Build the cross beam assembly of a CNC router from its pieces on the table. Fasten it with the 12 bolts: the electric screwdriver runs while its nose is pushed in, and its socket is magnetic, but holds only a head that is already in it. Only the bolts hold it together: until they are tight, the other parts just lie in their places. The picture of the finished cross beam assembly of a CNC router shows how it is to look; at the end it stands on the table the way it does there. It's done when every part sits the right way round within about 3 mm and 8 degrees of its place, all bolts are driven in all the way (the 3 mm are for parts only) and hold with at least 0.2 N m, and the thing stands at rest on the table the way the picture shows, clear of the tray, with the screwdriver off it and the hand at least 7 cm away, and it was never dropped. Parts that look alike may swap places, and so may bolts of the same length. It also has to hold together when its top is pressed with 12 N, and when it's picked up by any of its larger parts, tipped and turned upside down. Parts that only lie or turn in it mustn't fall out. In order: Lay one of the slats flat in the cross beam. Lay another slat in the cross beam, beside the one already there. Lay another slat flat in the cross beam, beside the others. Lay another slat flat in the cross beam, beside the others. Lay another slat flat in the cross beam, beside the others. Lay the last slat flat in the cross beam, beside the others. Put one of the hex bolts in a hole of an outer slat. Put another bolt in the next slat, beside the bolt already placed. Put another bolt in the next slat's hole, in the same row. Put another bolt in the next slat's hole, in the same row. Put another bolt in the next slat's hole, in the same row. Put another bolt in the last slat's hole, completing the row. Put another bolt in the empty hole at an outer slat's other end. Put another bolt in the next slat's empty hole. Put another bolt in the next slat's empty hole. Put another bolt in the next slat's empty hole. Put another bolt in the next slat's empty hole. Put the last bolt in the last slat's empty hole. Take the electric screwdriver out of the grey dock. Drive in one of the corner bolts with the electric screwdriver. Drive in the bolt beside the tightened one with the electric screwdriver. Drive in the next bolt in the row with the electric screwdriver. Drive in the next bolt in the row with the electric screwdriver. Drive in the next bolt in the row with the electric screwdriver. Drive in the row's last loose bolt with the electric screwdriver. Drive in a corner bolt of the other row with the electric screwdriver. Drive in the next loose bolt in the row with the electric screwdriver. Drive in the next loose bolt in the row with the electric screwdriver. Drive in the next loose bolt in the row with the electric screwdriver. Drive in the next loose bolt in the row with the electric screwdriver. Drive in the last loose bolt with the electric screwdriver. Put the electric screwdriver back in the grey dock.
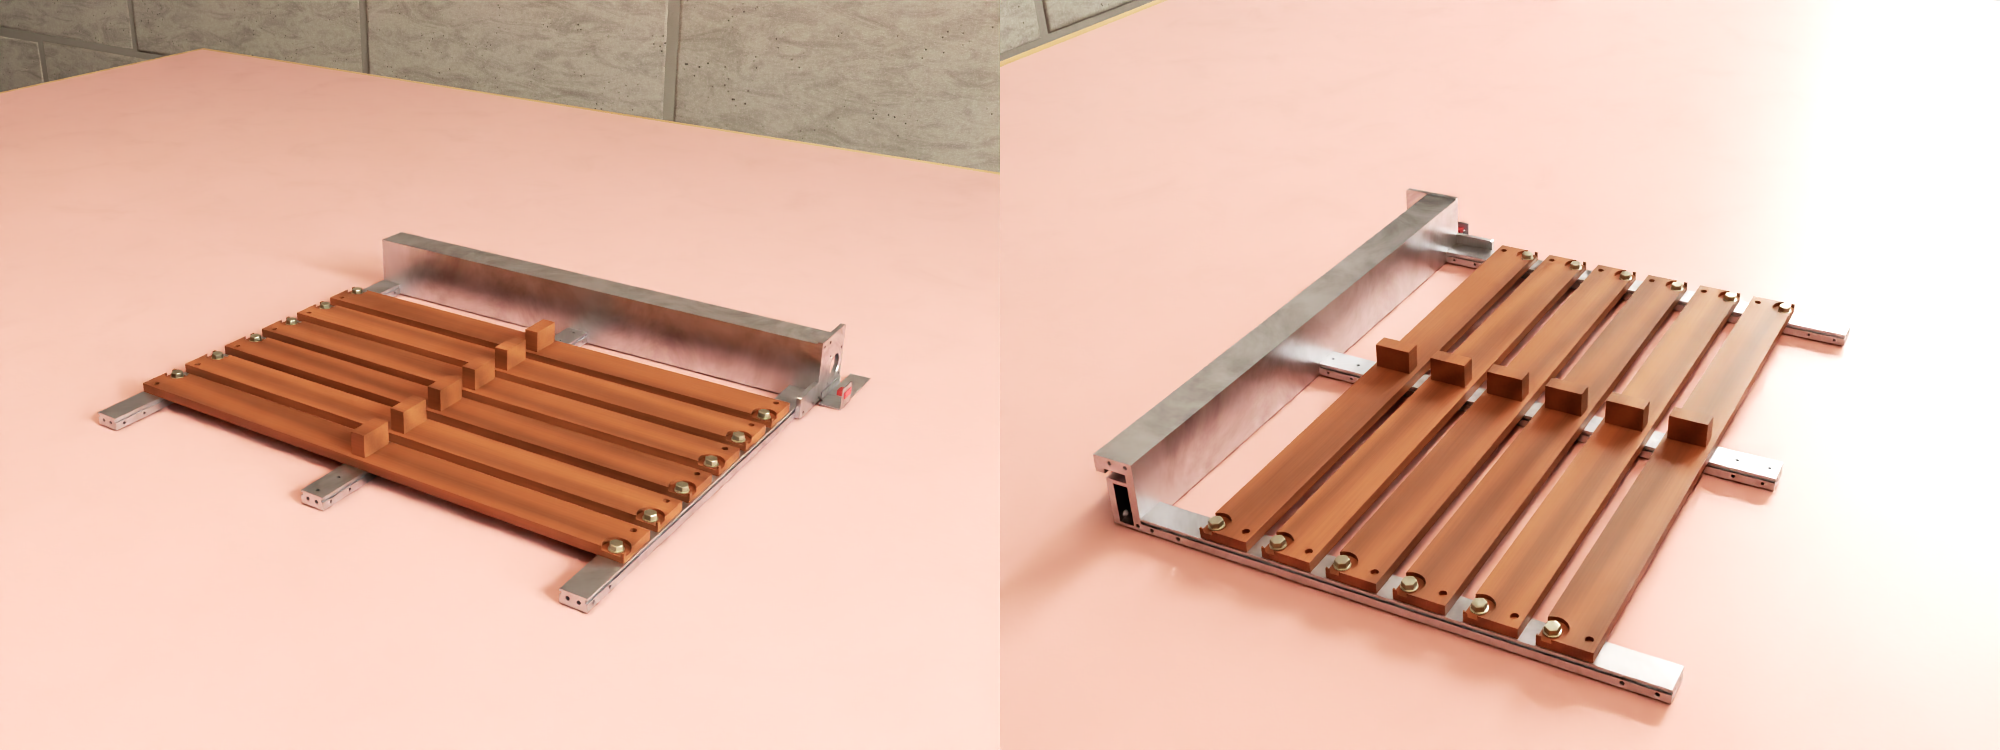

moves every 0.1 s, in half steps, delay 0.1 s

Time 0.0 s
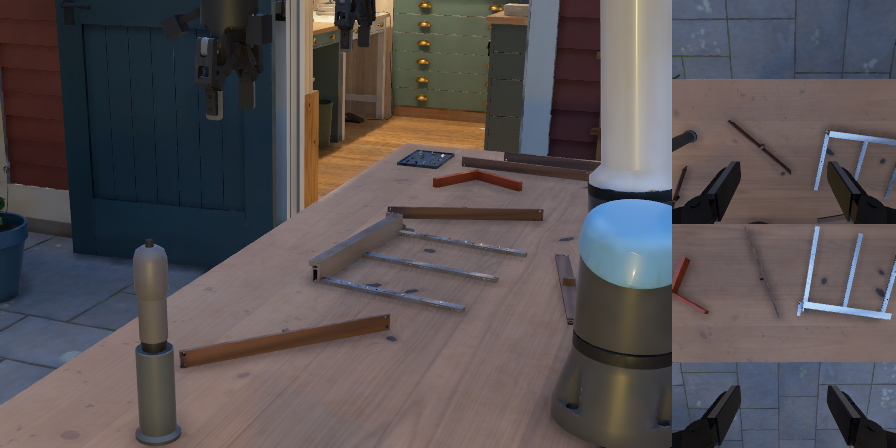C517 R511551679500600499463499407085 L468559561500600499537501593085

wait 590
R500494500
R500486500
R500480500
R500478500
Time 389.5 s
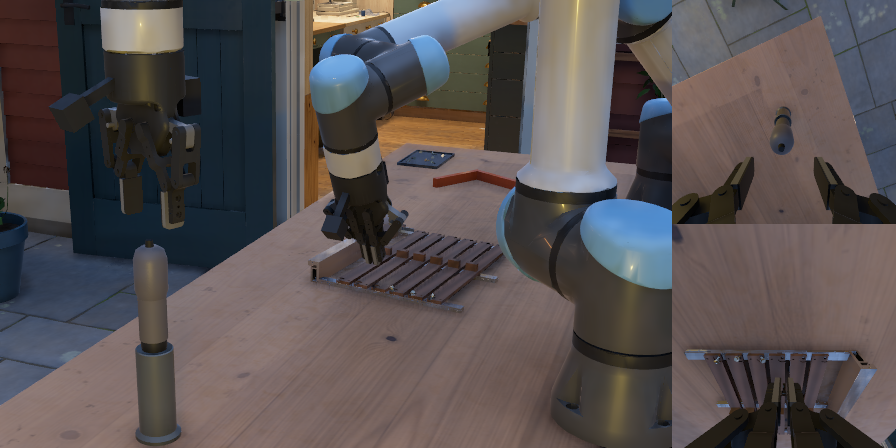C517 R516614577519592533413501549006 L456568476500600500429500570062

R499518494
hold
hold
hold
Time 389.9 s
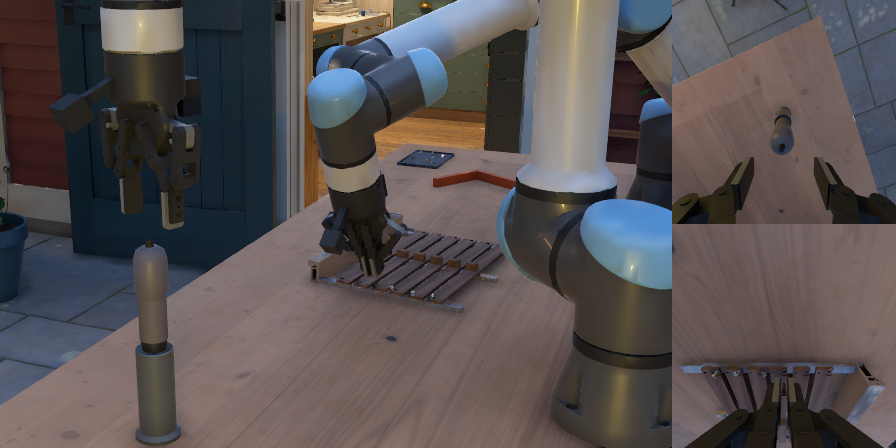C517 R516617576520592533413501549006 L456568476500600500429500570062

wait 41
R500502500
R498504501
R498508501
R500510500
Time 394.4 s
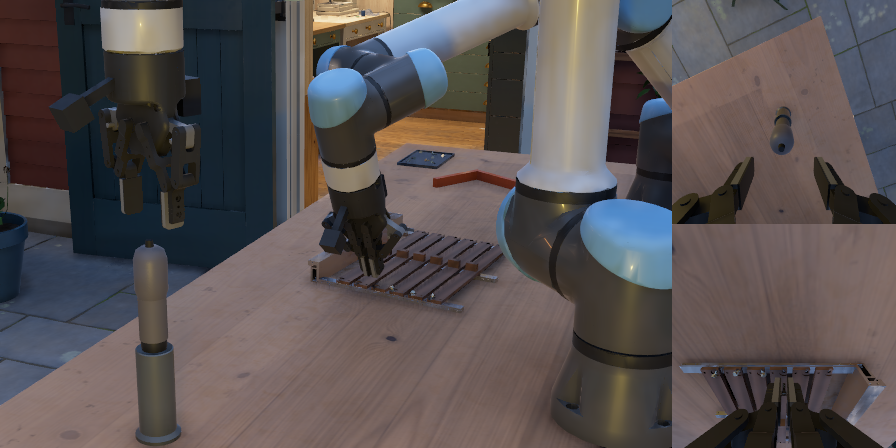C517 R516618576519592533413501549006 L456568476500600500429500570062

R500512500
R500512500
R501512502
R501508502
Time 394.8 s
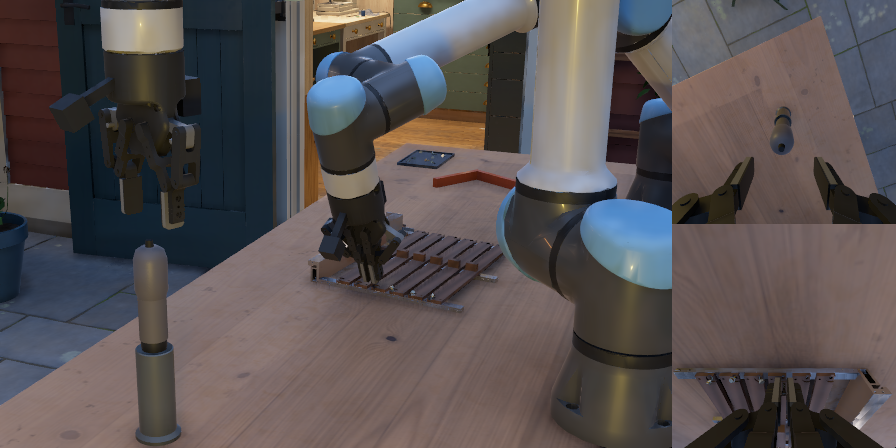C517 R516620576520592533413501549006 L456568476500600500429500570062

R501506502
R500504500
hold
R500502500
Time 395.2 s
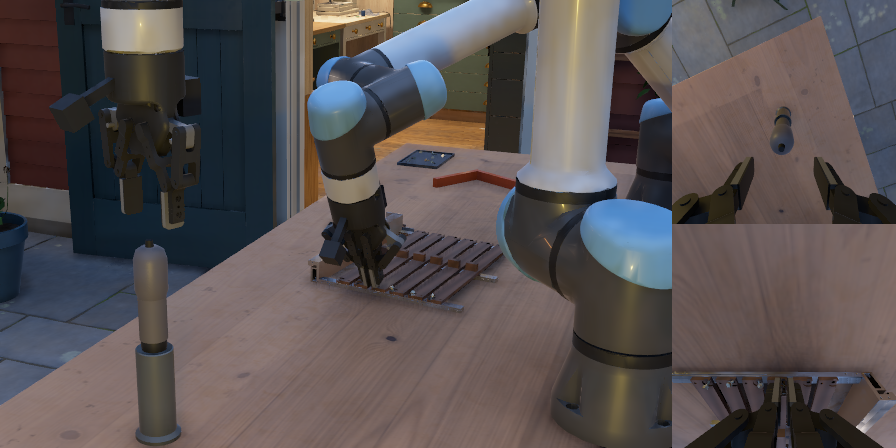C517 R516622576519592533413501549006 L456568476500600500429500570062

hold
R500502500
R500504500
hold
R500500500
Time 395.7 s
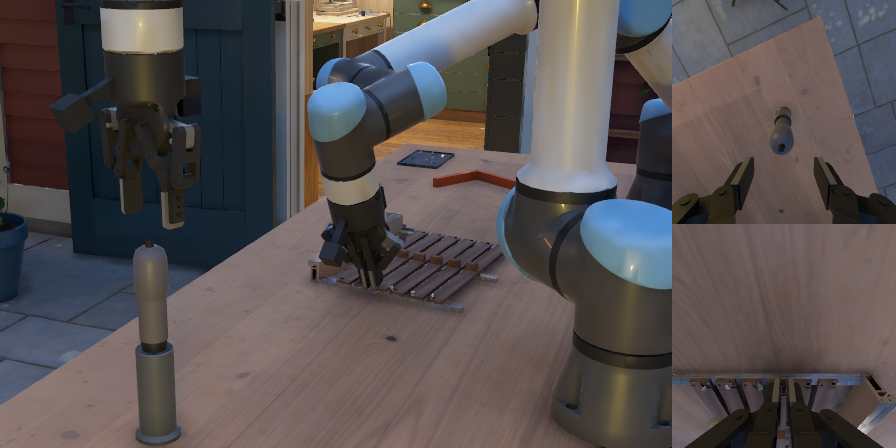C517 R516622576519592533413501549006 L456568476500600500429500570062

hold
hold
hold
hold
